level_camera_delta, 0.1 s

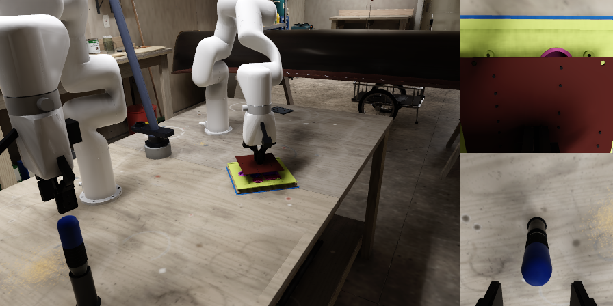R -307 297 547, 0 100 0, -74 1 67, 56. L 77 478 1089, 0 100 0, -98 0 -18, 4. Camera 555, -2 39 92, 100 4 0

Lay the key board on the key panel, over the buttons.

L500519499500500500496
